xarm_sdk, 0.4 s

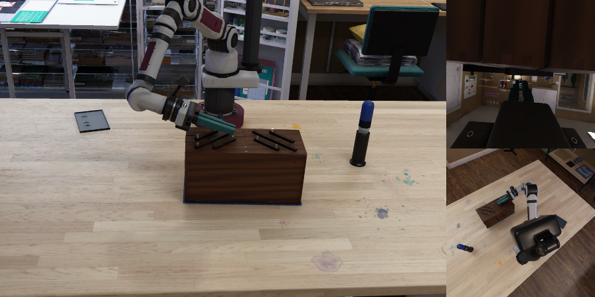R 427 -10 186, 16 94 -28, -98 17 1, 6. Camera 1669 -161 808, -87 9 -48, 8 100 4
arm.set_servo_cartesian([426.8, -10.4, 186.3, 178.4, 73.5, -101.5])
arm.set_gripper_position(63)

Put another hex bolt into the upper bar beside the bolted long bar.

arm.set_servo_cartesian([427.8, -10.1, 184.6, 178.4, 73.4, -101.6])
arm.set_gripper_position(3)
